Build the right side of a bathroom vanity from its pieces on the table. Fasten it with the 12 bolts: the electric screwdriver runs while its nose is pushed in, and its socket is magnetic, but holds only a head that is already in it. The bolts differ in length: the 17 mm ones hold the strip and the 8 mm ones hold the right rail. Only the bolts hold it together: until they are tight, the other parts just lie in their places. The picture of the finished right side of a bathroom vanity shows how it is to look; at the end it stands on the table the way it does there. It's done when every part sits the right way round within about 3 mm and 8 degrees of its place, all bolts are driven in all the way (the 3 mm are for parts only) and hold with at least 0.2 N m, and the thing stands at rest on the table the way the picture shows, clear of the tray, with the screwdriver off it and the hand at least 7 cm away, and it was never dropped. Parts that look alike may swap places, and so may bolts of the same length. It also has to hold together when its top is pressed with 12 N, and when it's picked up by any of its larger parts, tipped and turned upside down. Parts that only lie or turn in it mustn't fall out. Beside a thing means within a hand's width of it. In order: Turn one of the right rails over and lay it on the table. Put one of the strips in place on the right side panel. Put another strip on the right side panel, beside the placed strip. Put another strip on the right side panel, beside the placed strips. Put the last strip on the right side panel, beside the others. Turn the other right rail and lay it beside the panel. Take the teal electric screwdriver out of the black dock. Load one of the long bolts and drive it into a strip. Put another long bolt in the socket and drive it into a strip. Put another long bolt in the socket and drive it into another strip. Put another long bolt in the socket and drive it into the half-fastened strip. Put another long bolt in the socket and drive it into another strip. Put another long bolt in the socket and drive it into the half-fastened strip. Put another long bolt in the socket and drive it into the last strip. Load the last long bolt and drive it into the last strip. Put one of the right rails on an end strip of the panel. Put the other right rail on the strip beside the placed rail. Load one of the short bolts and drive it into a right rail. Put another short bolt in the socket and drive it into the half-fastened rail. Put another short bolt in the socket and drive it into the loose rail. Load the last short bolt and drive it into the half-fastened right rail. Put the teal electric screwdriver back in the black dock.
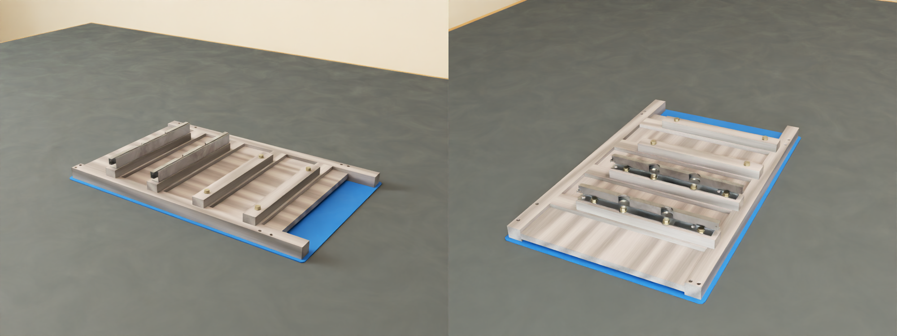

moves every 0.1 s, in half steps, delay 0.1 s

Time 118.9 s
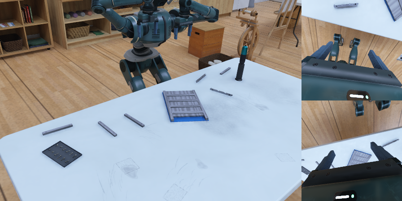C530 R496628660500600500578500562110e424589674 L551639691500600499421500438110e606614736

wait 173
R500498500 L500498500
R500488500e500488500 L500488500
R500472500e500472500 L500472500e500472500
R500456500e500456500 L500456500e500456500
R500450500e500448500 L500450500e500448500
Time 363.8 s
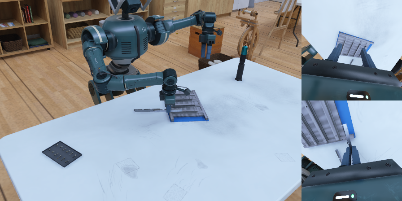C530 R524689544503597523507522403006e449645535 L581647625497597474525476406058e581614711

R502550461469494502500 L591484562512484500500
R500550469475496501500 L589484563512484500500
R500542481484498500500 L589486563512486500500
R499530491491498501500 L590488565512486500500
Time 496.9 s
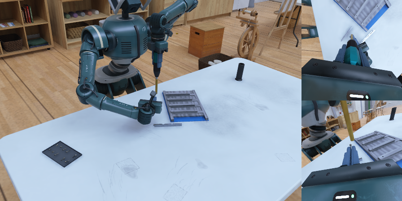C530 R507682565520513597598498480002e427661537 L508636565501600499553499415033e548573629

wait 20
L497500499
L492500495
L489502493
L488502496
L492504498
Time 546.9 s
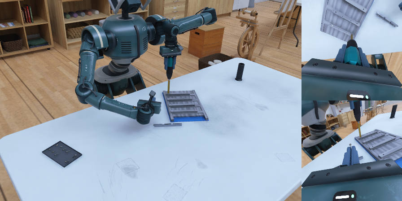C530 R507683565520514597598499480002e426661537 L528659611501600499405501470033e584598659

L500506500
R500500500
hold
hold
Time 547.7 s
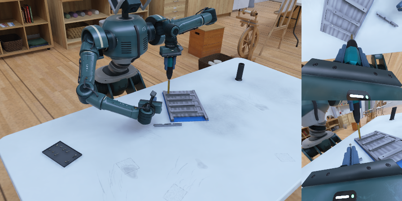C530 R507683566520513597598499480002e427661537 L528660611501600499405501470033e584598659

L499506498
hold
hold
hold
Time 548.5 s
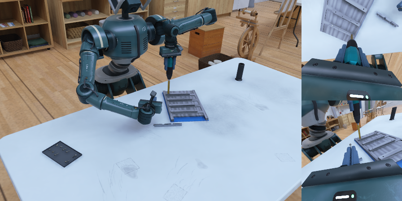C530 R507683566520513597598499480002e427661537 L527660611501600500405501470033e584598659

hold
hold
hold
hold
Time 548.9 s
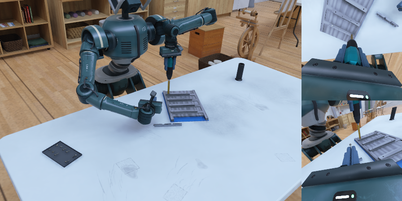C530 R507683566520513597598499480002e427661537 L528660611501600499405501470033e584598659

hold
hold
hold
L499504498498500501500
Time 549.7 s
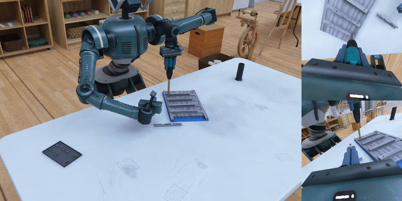C530 R507683566520513597598499480002e427661537 L528660611501600500406501467033e584598659

hold
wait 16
L499498498
L500496500
L500494500
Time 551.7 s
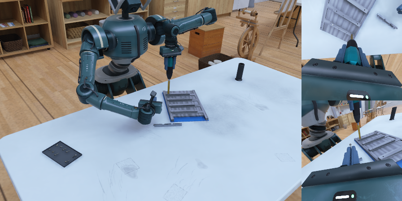C530 R507683566520513597598499480002e427661537 L528659610501600500406501466033e584598659

R500500500 L502492499
L499488498
L499486498
hold
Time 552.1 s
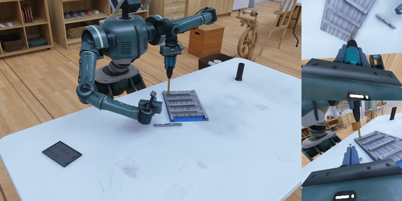C530 R507683566520513597598499480002e427661537 L528658610500600499406500466033e584598660

hold
hold
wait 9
L500490500
L503480501
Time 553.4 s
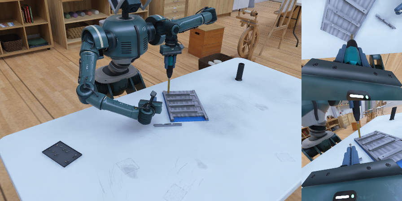C530 R507683566520513597598499480002e427661537 L528658610500600499406500466033e584597660

L500470496
L496464489e490478495
L487460471500502500500
L477460446500504500500
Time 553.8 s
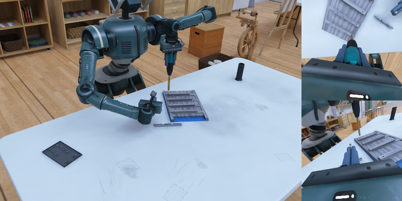C530 R507683566520513597598499480002e427661537 L527652609500600499406500466033e583595660

L467458426500504500500
L461454416500504500500e455470425
L459454413500506500500
L458458411499506498500
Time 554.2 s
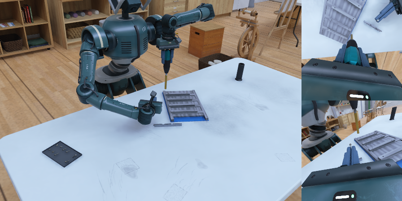C530 R507683566520513597598499480002e427661537 L521643595500600500405500469033e576589647

L458466411498506501500
L459472413498506501500e439490434
L463476419
L468480431499504498500
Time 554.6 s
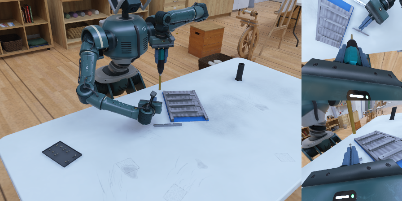C530 R507683566520513597598499480002e427661537 L512636576500600500404500473033e564586631

L477490451
L487502471
L496510486498500501500
L500512496
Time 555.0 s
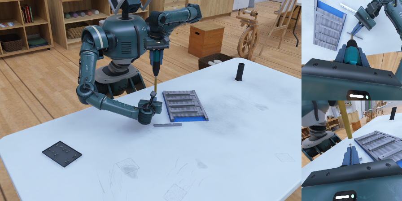C530 R507683565520513597598499480002e427661537 L507634565501600500403501475033e555587622

L500510500
L500504500
hold
L500500500
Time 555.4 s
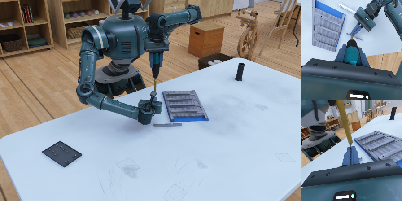C530 R507683566520513597598499480002e427661537 L507637565500600499403500475033e555588622

hold
hold
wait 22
L500498504
L501498509
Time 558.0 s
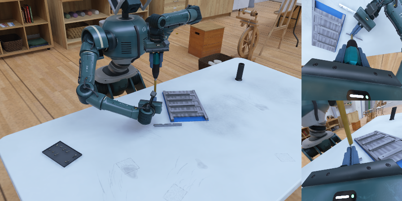C530 R507683566520513597598499480002e427661537 L507637564500600499403500475033e555588622

L499500510
L496502509
L498502508
L499502505
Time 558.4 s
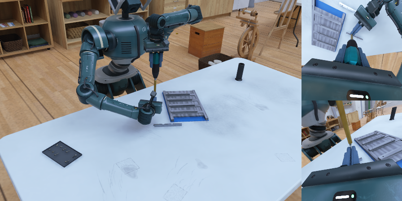C530 R507683566520513597598499480002e427661537 L507637566500600499403500475033e556588623

L499504503
L498504501
L499502503500490500500
R500498500 L499500503500476500500
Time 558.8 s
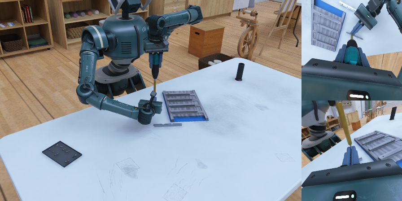C530 R507683566520513597598499480002e427661537 L506638567500600499403500475033e556588623

L498500501500464500500e496486505
L495500499500462500500
L495500496500462500500
L499500494501462502500
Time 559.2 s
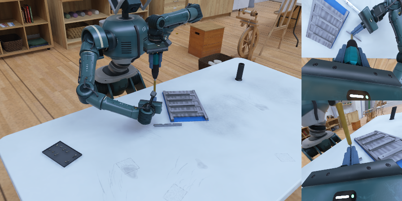C530 R507683565520513597598499480001e427661537 L506638567501600499411500454033e556586623

L504500495501460502500
L505500501500462500500
R500498500502500499500 L503500505499462498500
L498500508499462498500e494484509
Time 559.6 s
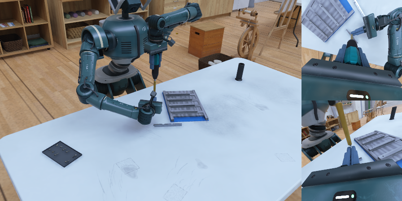C530 R507683565520513597598499480001e427661537 L506639566500600500428500430033e555585624

L495500503500462500500
L495498499502462499500
L498496497503462501500
L499496498501462502500
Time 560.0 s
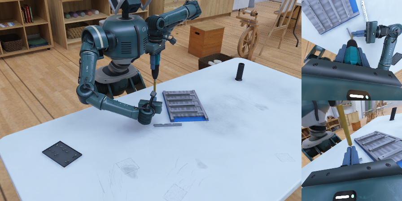C530 R507683566520512597598498480001e427661537 L505639566501600499451500413033e553582625

L502496499501462502500
L500496500501462502500e491486505
L499498498500460500500
L499498498500462500500
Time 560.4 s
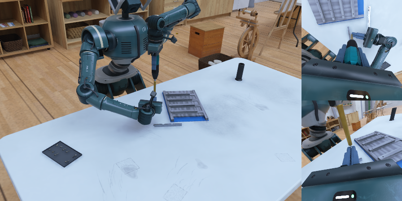C530 R507682565520512597598498480001e427661537 L506639565501600500481500402033e551579626

L500496500500462500500
L500496500498462501500
L498496501500462500500
L500496500500462500500
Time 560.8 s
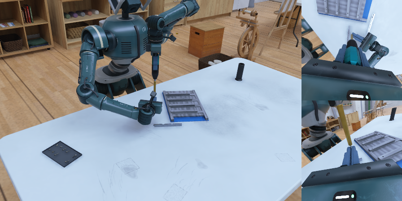C530 R507683565520512597598499480002e427661537 L506639565501600499510499400033e550577626

L500498500500462500500
L500498500500462500500
L500498500500462500500e489484504
L500498500500462500500
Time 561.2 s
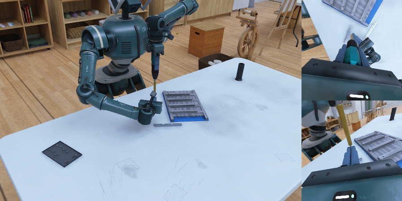C530 R507683565520512597598499480002e427661537 L506639564501600499534499406033e549576627

L500498500500474500500
L500498500500496500500
L500496500500506500500
L500494500
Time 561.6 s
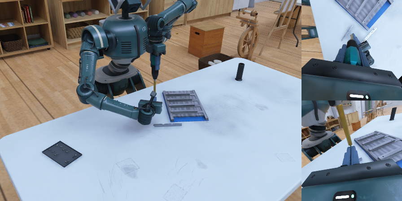C530 R507683565520512597598499480001e427661537 L506639564501600500549499413033e548574627

hold
L500494500
hold
hold
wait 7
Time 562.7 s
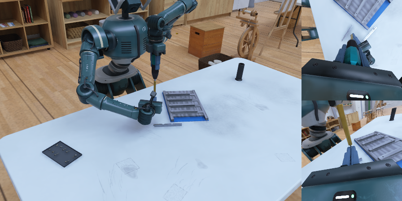C530 R507682565520512597598499480001e427661537 L506639564501600500548499412033e548574627

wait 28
R500502500500500500514
R500502500500500500508
hold
hold
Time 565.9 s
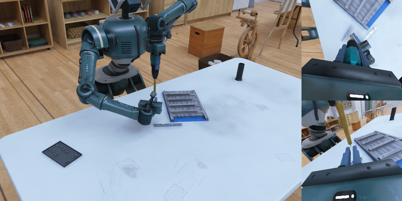C530 R507683565520512597598499480009e427661537 L506638564501600499548499412033e548574627

R498498497
R497496488
R491496473498500501500
R483496461495502503500 L500494500
R468496451487502506500 L510494505
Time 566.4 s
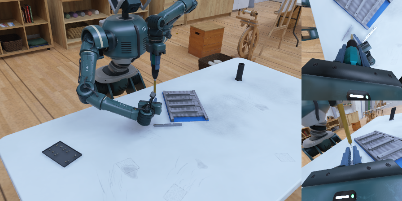C530 R507682563520513597598499480009e427660537 L506638564501600499548499412033e548574627

R450496444476504510500 L526498517
R435498439469506514500 L549506531
R428500431467508515500 L572510543
R426502428466508513500 L589516551e564504564
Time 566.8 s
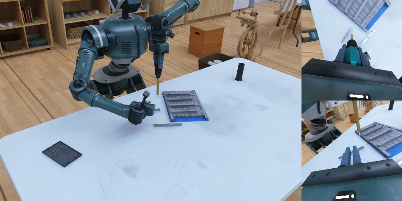C530 R495682549522532592597503476009e415651533 L513639569501600499548499412033e556574634

R428502427464508514500 L595520557
R427502425464508514500 L596520561
R426502423464508514500e451456499 L594520563e557518580
R424504424464508514500 L593518561
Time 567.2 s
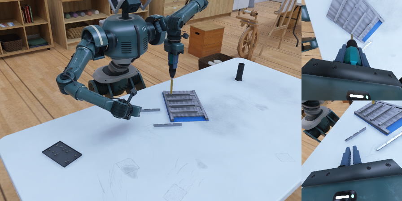C530 R479682533523557579595506468009e404642532 L534644581501600499548499412033e570577650

R425506426464510514500 L589516558
R425510426466512513500 L580516552e537522569
R426510423465512512500 L565516542
R426512423465510512500 L543516528
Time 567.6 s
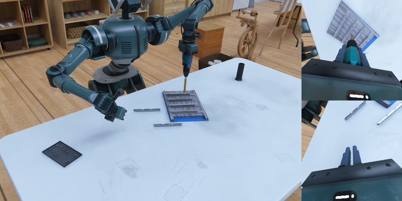C530 R465683519522575562592506460009e396637534 L550647592501600499548499412033e577582663

R426512421463510513500 L521520515
R426514421463512513500 L508520505
R425516422464514510500 L503518501
R425518422464514510500 L500512500
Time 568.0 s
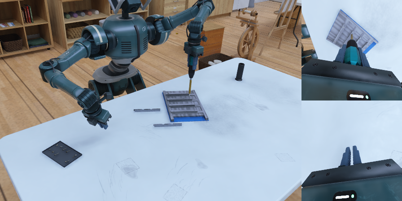C530 R449686502519590538588502452009e388633536 L556652596501600500548499412033e580585667

R425520422464512510500 L499506498
R428520424464512510500 L499502498
R429520426465514507500
R436524436468512505500
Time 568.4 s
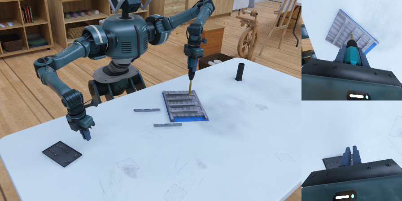C530 R431690483514599509582493443009e380631541 L556654595501600500548499412033e580586667

R449534451475508506500
R469540467483506503500
R485536483
R492528495
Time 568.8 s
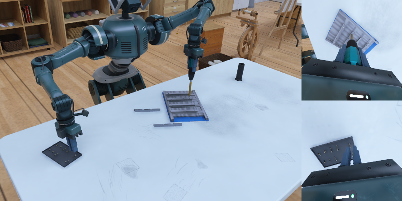C530 R422697474512599493579487440009e378632542 L556654596501600500548499412033e580586667

R497516499498500501500
R500506500
R502502499
hold
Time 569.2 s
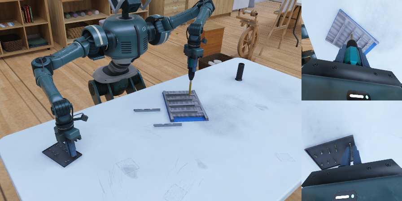C530 R421701473511599491579486440009e378633542 L556654596501600500548499412033e580586667

R500500500
hold
hold
hold
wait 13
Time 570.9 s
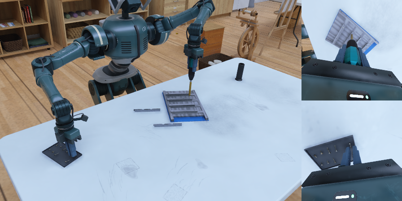C530 R421701473511599491579486440009e379633542 L556654596501600500548499412033e580586667

hold
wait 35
R500502500
R498508501 L499500498
R497514502 L498504497
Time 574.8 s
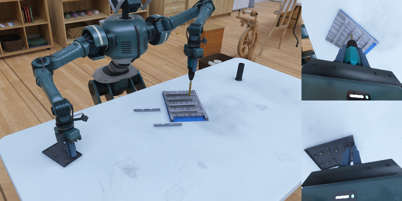C530 R421701473511599491579486440009e379633542 L556654596501600500548499412033e580586667

R497514502 L498506497
R498510501 L499506498
R500506500
R500504500
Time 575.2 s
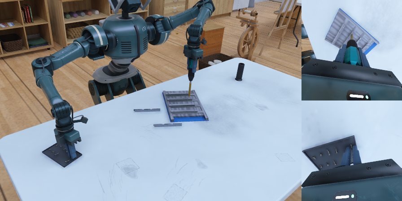C530 R421704474511599491579486440009e379633542 L556655595501600500548499412033e580586666

R497504502
R493502504
R491502505
R491502505501500502500
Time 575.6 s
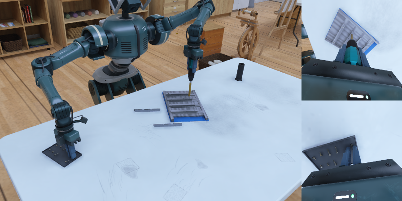C530 R420704474511599491579486440008e378633543 L556655595501600500548499412033e580586666

R495504503507500508500
R497504499511500514500
R499506498512500516500
R500504500510500513500
